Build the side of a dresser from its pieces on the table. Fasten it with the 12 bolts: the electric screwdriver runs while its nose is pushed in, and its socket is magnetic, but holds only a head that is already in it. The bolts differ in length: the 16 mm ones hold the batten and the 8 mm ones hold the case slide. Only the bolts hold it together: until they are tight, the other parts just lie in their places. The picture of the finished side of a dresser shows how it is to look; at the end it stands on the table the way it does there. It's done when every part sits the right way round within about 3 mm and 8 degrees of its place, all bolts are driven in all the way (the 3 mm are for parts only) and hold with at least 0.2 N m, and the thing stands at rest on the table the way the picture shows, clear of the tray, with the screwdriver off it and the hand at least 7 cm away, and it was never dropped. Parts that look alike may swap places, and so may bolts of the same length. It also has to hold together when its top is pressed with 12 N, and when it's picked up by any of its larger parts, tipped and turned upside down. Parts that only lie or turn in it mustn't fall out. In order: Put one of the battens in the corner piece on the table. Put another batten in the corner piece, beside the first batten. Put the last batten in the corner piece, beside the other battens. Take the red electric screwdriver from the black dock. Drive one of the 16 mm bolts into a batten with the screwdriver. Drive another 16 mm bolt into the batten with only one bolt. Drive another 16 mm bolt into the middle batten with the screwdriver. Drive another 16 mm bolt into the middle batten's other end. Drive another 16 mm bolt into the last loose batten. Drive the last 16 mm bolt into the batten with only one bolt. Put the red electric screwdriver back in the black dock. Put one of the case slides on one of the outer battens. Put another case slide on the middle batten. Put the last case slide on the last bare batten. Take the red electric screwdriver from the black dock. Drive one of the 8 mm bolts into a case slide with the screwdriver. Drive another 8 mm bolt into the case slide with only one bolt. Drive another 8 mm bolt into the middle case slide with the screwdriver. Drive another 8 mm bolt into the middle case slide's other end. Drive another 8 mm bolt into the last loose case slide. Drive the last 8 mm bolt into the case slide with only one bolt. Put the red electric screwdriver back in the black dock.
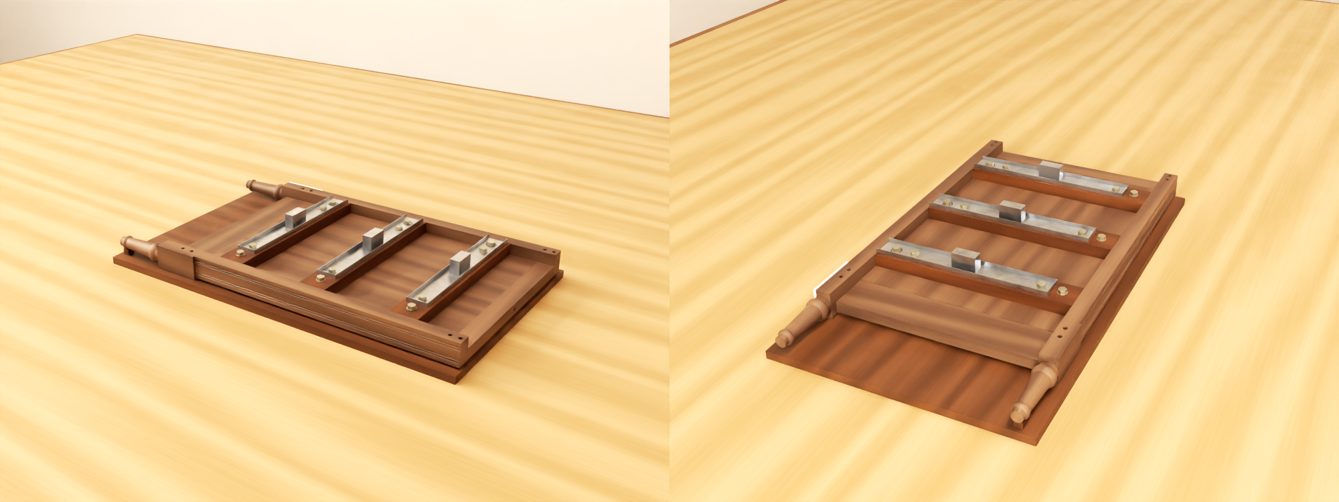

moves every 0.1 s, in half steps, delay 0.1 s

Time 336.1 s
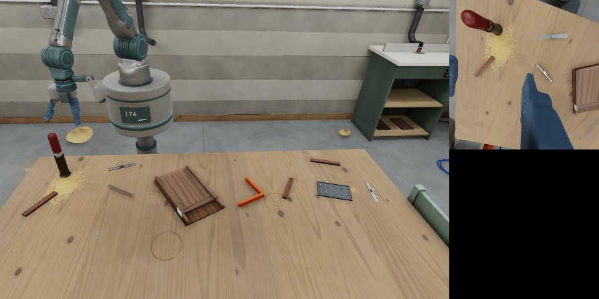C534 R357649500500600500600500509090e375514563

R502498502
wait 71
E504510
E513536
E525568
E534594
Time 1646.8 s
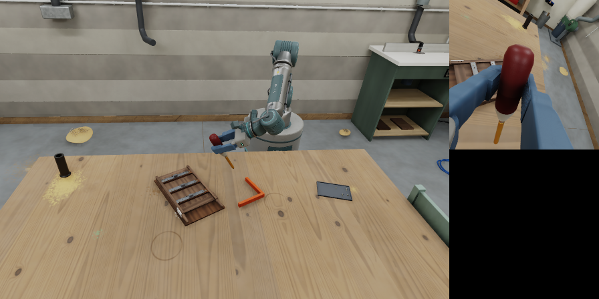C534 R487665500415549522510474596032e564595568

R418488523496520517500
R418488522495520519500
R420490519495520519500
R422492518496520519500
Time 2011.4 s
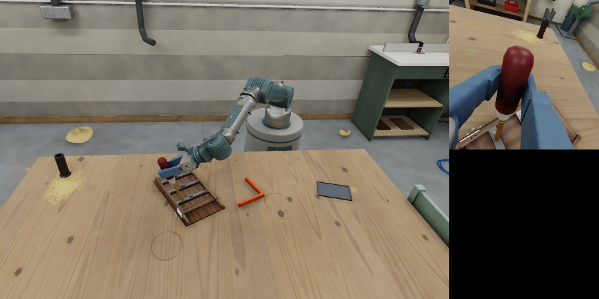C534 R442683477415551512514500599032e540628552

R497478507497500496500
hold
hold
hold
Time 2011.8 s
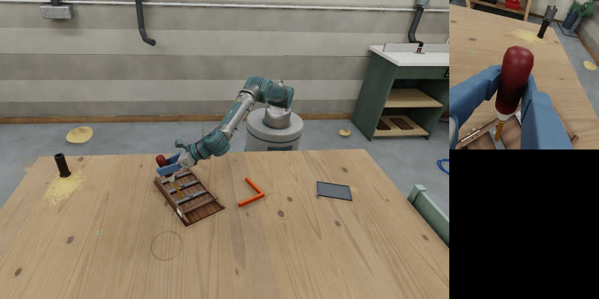C534 R441681478416553512514501599032e539627553

R502496502
hold
hold
hold
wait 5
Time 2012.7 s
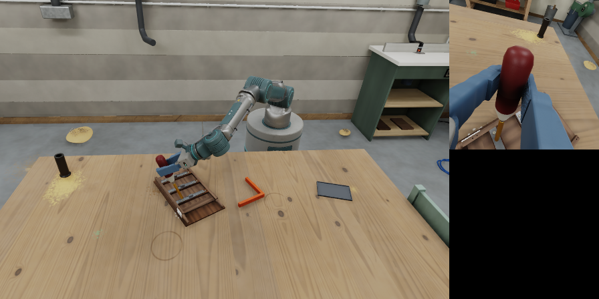C534 R441681477416553512514501599032e539628553

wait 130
R503494504498500498500
R501484504497502496500
R499474504499502496500
R494470513500504500500
R489470524501506506500
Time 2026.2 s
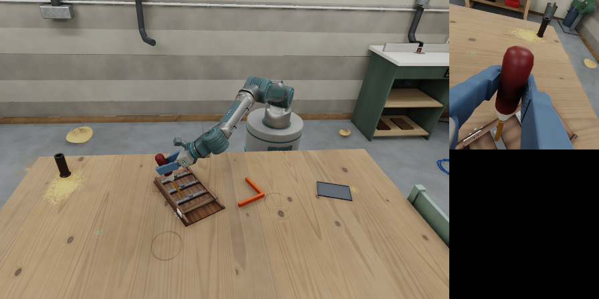C534 R440678478417555512515501599032e539628553

R482464537502508510500
R476458549502508512500
R466452559503510514500
R461450567503512516500
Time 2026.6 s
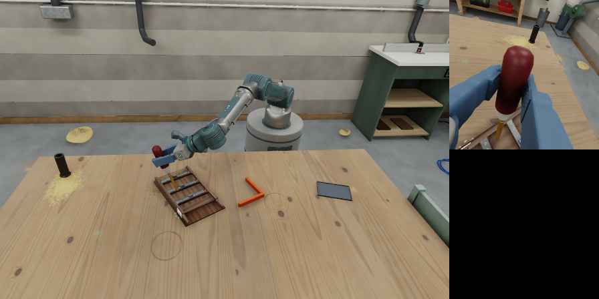C534 R436673484415550517520500598032e538624555

R456450571505512515500
R456452573506510515500
R455450572504510515500
R456452571504510513500
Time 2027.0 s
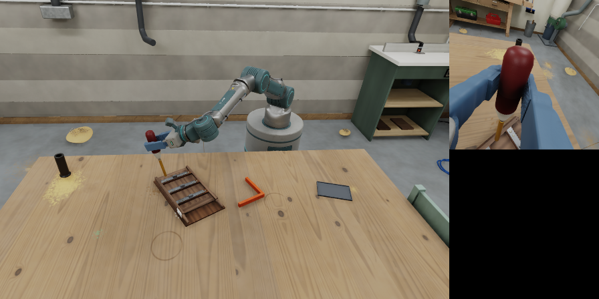C534 R425662500411538526528500596032e534617562

R454454568504510513500
R454456565505508515500
R454456564503508516500
R459456563503508516500
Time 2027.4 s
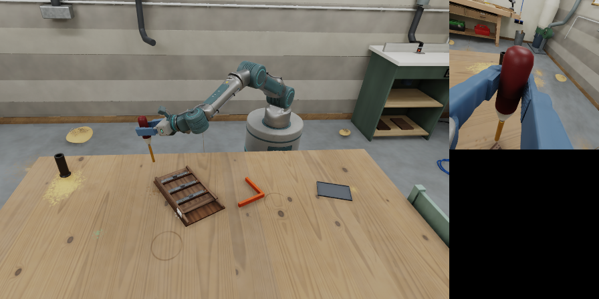C534 R416655512410530532534500594032e531615566

R464462558503508514500
R470468550504506511500
R475472540503504507500
R481478532500502506500
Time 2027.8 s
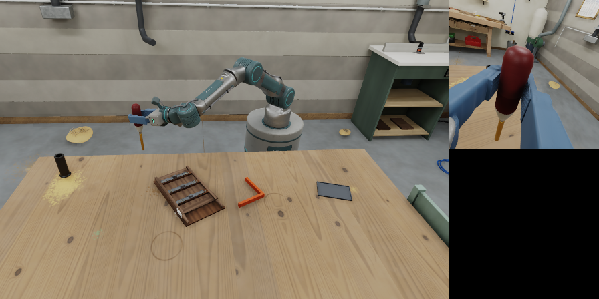C534 R407647525410519538539500592032e527613571

R489486520
hold
hold
hold
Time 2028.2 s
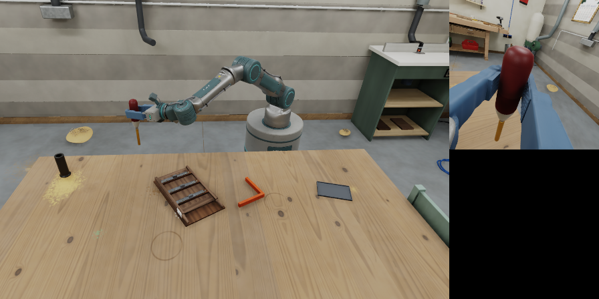C534 R405645528409517539539501592032e526613572

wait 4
B500499500
B500493500
B500483500
B500472500
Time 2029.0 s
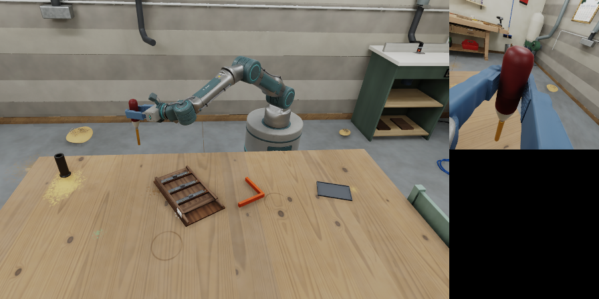C534 R404645528409517538539501592032e523613571

B500462500
R501494502500502500500 B500453500
B499445501
B499438501
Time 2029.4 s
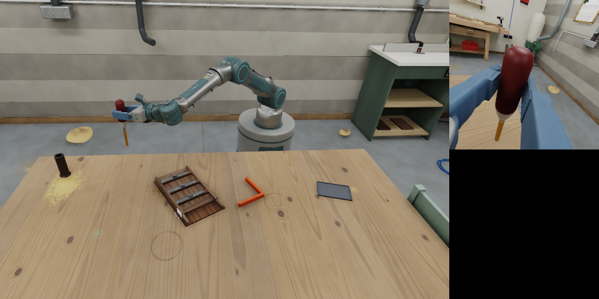C534 R386645525410518539540501592032e504614569

B500433500
B500431500
R503496503 B499430500
B499431500
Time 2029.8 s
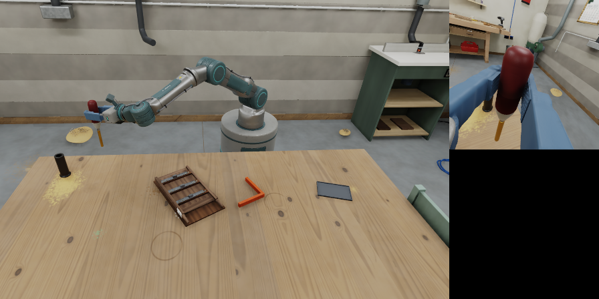C534 R362645522410518539540501592032e483614566

B500433500
B500438500
B500444501
B499452501
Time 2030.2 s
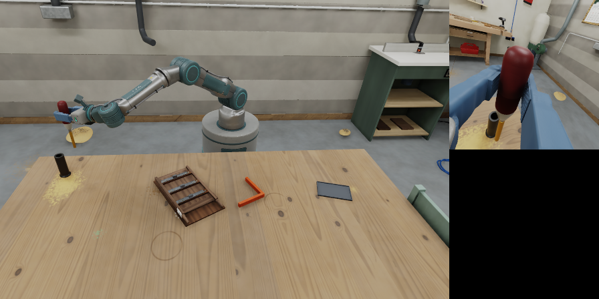C534 R334645519410518539540501592032e456613563

B499460500
B500470500
B500481500
hold
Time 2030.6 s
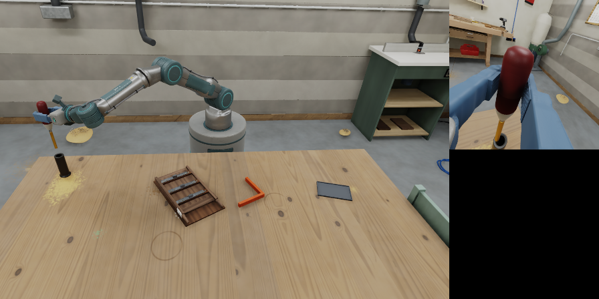C534 R317645517410518539540501592032e439613561

hold
hold
hold
hold
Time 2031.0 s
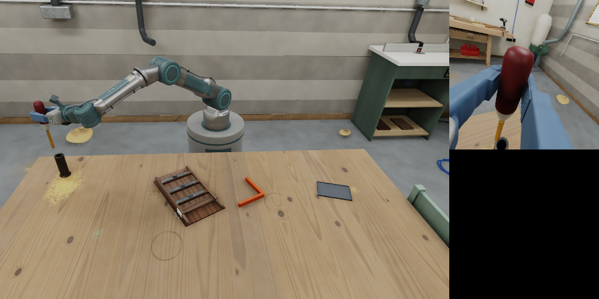C534 R316645516410517539540501592032e437613560

hold
hold
hold
hold
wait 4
